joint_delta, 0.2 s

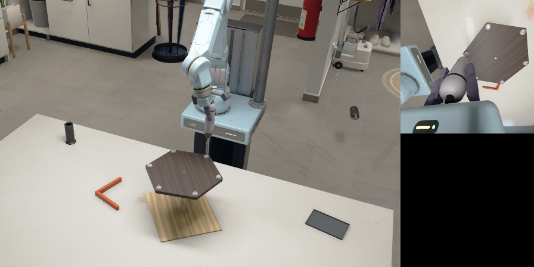R joints -15 16 -8 107 7 67 65, 496 131 391, 0 33 -95, 100 1 0, 34. Torso joints 589. Base. Camera 1850 564 1266, -79 -27 -56, -36 93 6

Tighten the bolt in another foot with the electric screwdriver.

R500502500503503495499466
